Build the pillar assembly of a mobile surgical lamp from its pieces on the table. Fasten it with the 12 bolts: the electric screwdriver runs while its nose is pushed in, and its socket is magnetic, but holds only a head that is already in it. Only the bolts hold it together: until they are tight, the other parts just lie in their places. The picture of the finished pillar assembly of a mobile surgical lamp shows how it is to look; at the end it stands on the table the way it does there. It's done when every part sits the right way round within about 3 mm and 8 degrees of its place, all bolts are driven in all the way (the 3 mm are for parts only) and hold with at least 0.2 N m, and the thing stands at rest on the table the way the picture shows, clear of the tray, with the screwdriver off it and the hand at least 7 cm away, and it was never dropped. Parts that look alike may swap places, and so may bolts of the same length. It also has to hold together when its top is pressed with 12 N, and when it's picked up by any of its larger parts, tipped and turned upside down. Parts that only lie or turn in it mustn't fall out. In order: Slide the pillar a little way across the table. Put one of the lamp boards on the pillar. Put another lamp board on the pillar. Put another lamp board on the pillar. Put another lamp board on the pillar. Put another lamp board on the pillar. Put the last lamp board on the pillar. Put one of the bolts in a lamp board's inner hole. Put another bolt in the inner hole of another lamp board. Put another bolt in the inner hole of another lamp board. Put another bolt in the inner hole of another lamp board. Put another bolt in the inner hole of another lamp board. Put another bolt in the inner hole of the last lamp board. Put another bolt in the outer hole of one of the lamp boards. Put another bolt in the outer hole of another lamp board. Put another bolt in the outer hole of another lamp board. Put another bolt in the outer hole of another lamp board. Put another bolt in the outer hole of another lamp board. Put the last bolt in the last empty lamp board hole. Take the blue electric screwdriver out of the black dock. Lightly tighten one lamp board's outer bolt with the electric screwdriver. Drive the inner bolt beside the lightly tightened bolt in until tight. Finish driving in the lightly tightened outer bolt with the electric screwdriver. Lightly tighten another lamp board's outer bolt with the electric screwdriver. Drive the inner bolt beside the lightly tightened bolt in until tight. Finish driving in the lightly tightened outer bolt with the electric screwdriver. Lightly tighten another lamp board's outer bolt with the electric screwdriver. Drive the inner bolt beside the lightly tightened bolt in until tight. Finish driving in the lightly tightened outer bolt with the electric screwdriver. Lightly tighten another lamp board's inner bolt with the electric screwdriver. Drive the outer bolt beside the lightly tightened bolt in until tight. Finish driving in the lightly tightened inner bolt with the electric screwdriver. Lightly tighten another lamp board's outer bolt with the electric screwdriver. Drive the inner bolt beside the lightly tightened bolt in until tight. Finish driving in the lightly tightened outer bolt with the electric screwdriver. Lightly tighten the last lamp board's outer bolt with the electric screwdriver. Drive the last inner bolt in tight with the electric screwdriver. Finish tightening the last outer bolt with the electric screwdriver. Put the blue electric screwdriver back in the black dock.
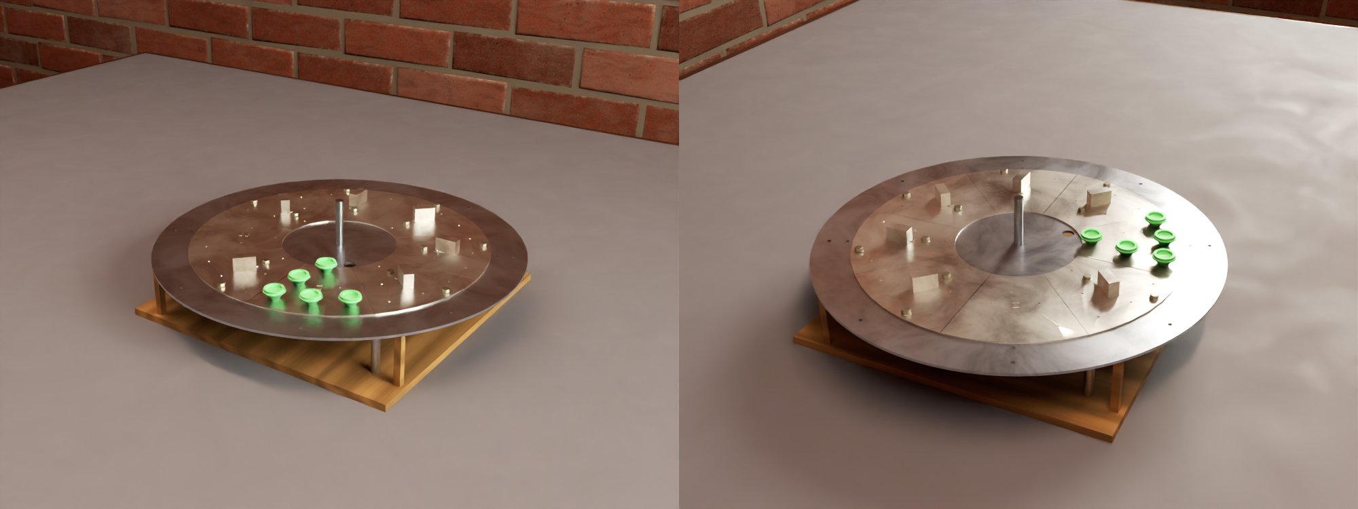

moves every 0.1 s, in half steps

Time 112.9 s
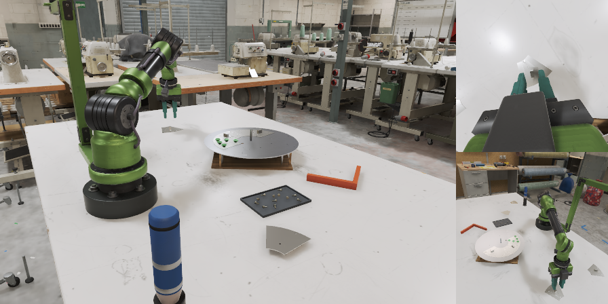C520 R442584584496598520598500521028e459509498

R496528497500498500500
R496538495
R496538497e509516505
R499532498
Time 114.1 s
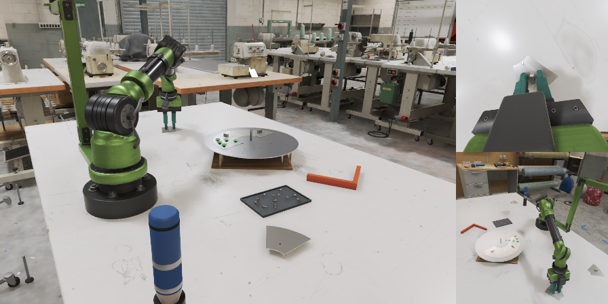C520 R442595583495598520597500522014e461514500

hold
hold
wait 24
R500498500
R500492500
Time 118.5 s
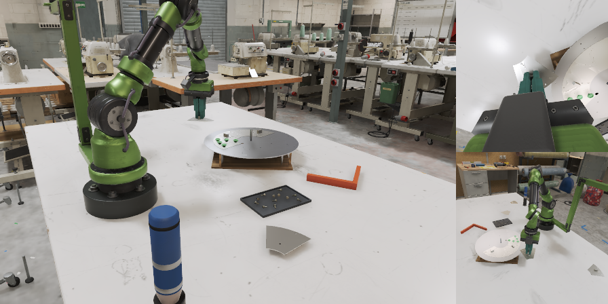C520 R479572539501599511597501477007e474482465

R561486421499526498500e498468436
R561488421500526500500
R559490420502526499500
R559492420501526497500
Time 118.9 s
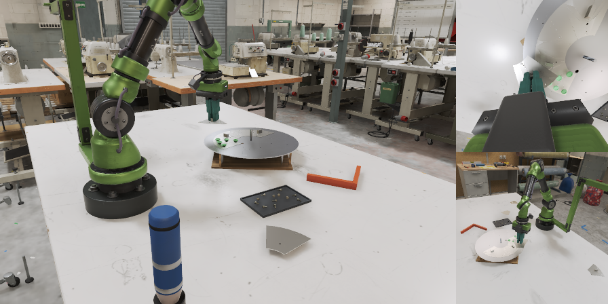C520 R492570522504599511591501458007e472475451

R560494422503528496500
R561494424503528496500
R561496424505528496500
R558498423505528496500
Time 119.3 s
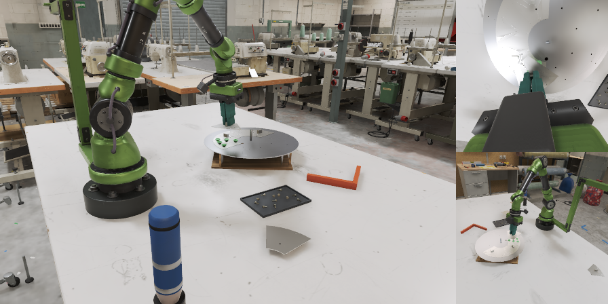C520 R505569505509599513580500440007e467471442

R552504428505526496500
R543514441505520496500
R530526456503514496500
R518532473501510497500
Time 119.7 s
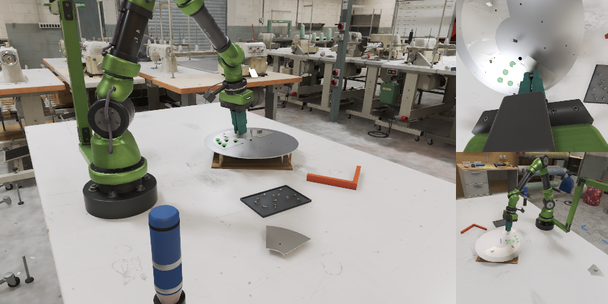C520 R514573493514598514571500429007e465469438

R510530488
R503522496
R500514500
hold
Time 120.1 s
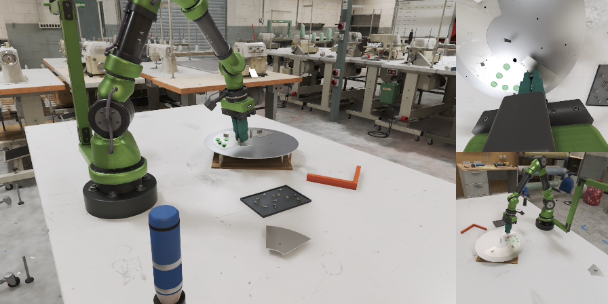C520 R514577492515598514570500428007e468471438

hold
hold
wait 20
R499506498
R498512496
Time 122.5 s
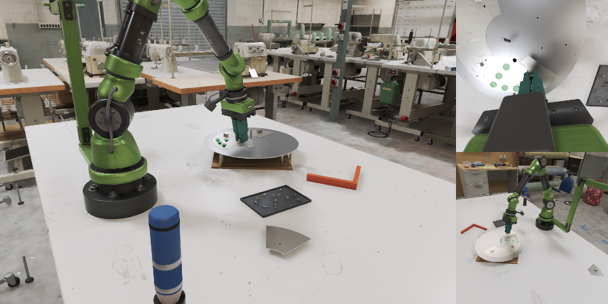C520 R514578492515598514570500428007e468471439

R498520496
R498522496
R498520496
R499514498
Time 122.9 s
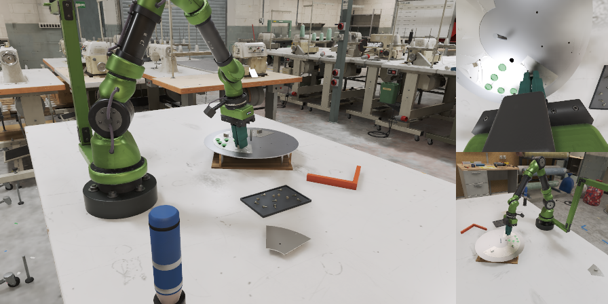C520 R514582491515598514570500428007e470472439

R502506504
R502502504
R502502504
hold
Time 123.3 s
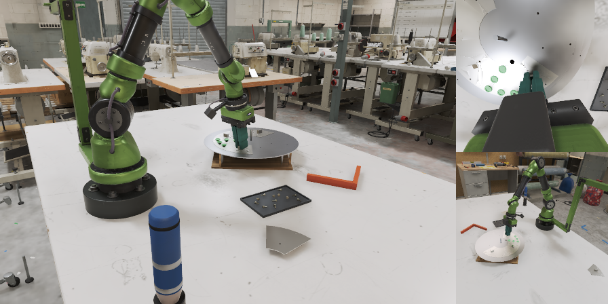C520 R514583492515598514570500428007e471472440

hold
hold
hold
hold
R500500500500500500521
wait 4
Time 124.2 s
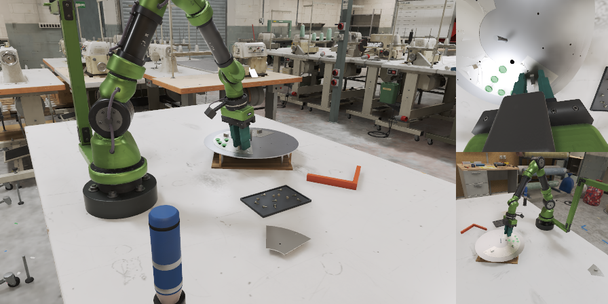C520 R514583492515598514570500428028e472472440

hold
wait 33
R500494500
R500486500
R500474500
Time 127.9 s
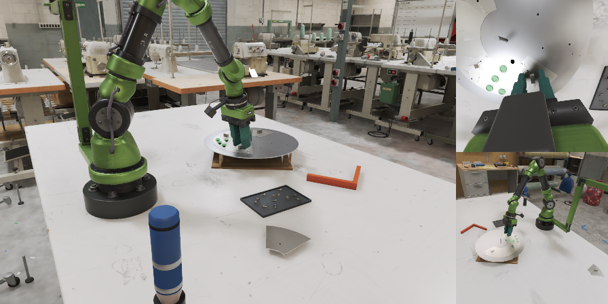C520 R514581492515598514570500428028e471472440

R499466503500498500500
R491464509500494500500
R479464517500490500500
R463476525500482500500e481494494
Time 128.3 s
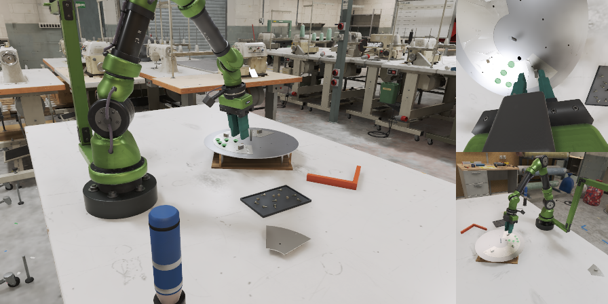C520 R512574494514598515573500431028e465470438

R448490534500474500500
R434498539500468500500
R425500541500464500500
R423502538501464502500
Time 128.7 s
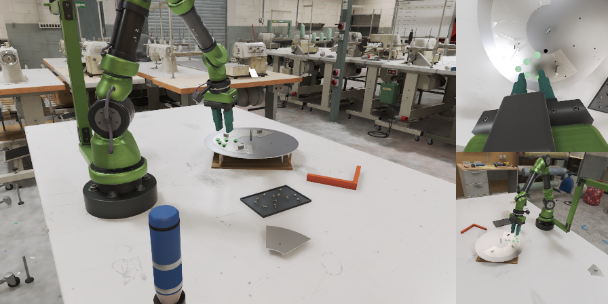C520 R499572502511598518587499450028e462469439

R423502533501464502500
R420502528500464500500
R417502525500464500500
R416504523501464502500
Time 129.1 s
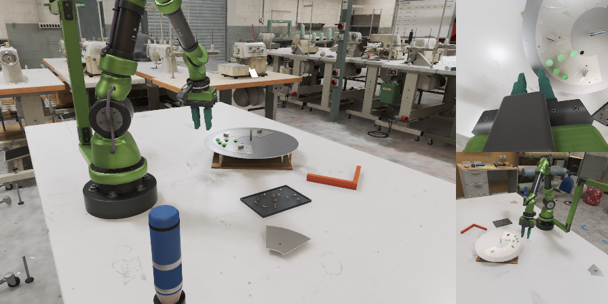C520 R481573509505598520597500475028e458468440

R416504523501464502500
R416506523500464500500
R417504525500462500500
R418504529500462500500
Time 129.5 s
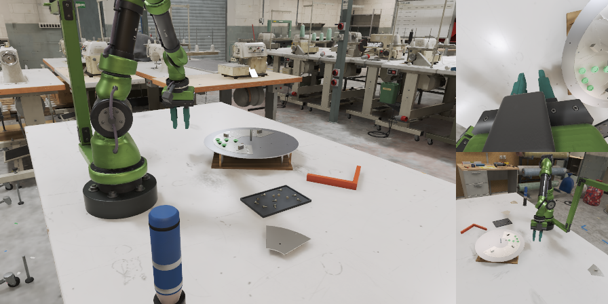C520 R463574514500598521600500503028e457468442

R420504532500464500500
R421502534501464502500
R422502532501464502500
R422502532500464500500
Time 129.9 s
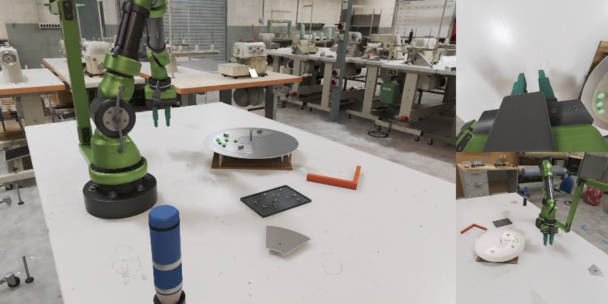C520 R445574521494598520595500530028e460470450

R420502532500464500500
R418502533501464502500
R417504532501464502500e512526556
R419504531500464500500
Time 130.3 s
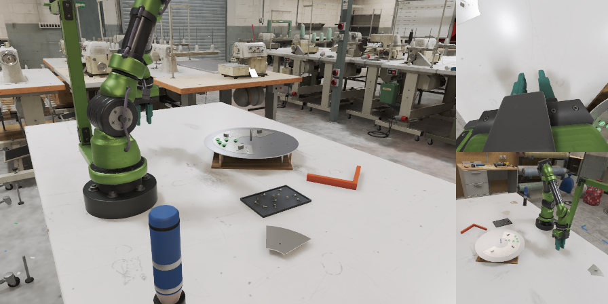C520 R427575528488598517583500555028e462475461

R421504530500464500500
R421504530500464500500
R421502530501464502500
R421502530501464502500
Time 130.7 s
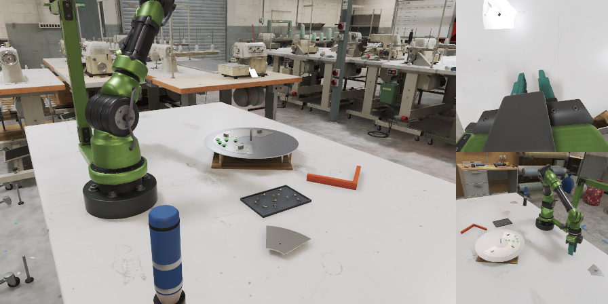C520 R412576534485598513568500574028e460481474

R419502531500464500500
R419502531500464500500
R419504531500464500500
R421506530501464502500
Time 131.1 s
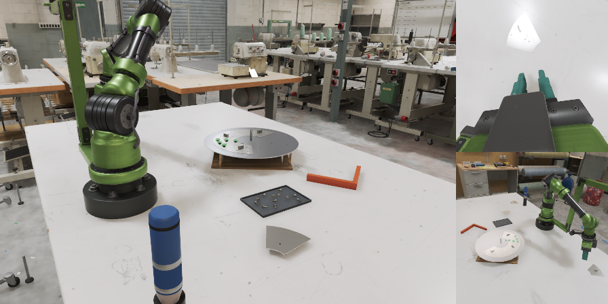C520 R392577542482598508542501591028e453490486

R423506529501464502500
R429508528500468500500
R438512524502472499500
R455520518503480501500
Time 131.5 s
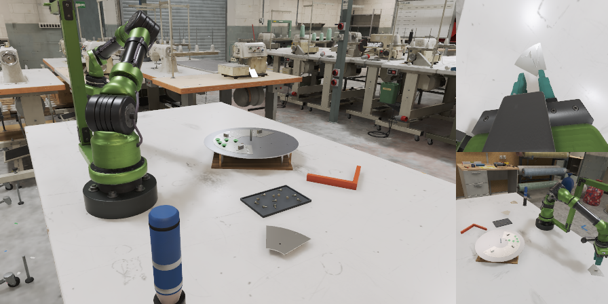C520 R377579548480598503518501598028e442499495

R470524512501488502500
R486522507501494502500
R496516502
R500510500500500500500
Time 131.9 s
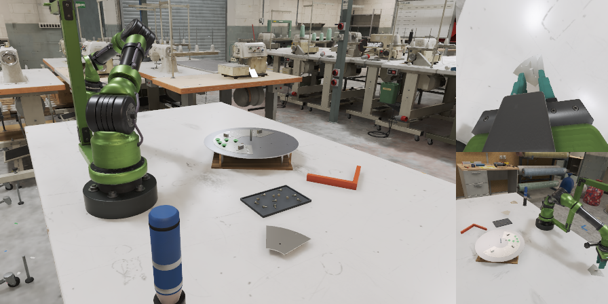C520 R373583549479598502512500599028e440504498

hold
hold
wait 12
R500508500
R499518498
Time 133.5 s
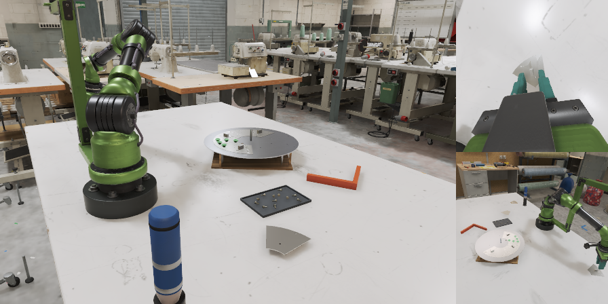C520 R373584549480598502512500599028e439504498

R501530497
R501538497
R499538498
R499532498e503518510
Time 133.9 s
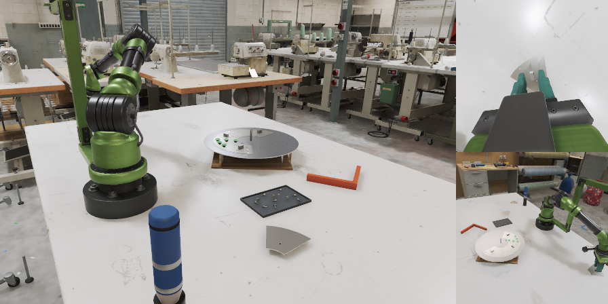C520 R372592549480598502512501599028e439507500

R500522500
R500514500
hold
hold
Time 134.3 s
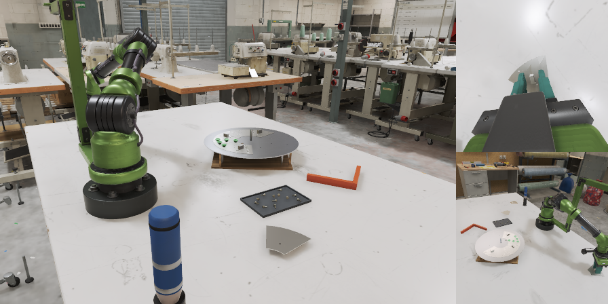C520 R372595549480598502512500599028e439509501

R500500500500500500472
hold
hold
hold
hold
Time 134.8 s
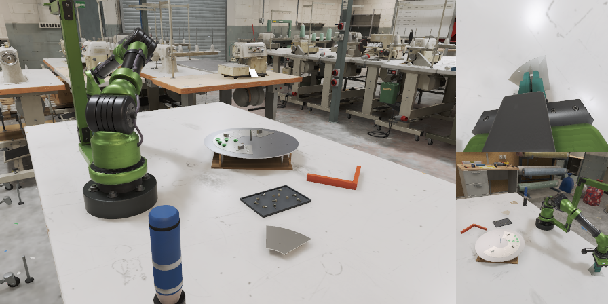C520 R372595549480598502512500599007e439509501

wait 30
R500498500
R500492500
R500484500
R501472502
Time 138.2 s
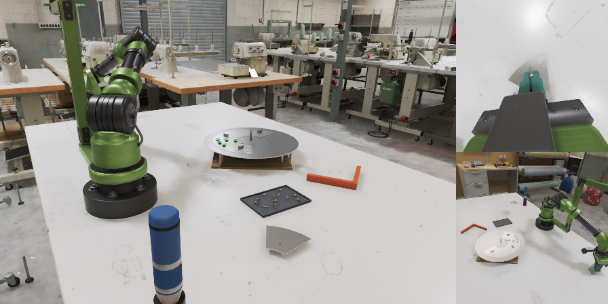C520 R372593549480598502512500599007e439508500

R502464504500502500500
R510460502499506498500
R521460503498510496500
R538468504495518494500
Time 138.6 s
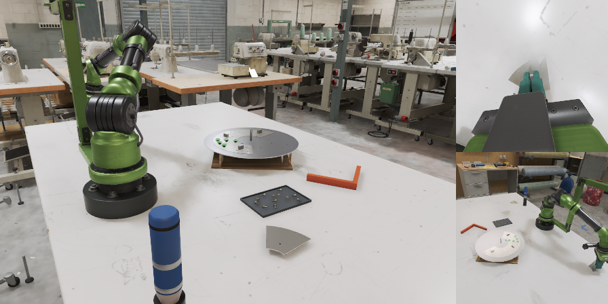C520 R374586549480598502515501599007e440504498

R553478503492526493500
R563484502491532491500
R568486502493534490500
R572486501493534490500
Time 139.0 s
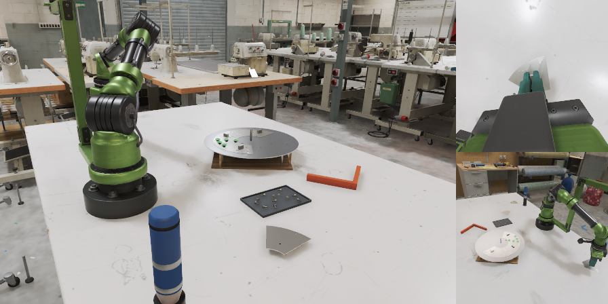C520 R388581550487599501538504592007e444499494

R572488498493534490500
R572490496494536492500e528482484
R571490494494536492500
R568488493494536492500
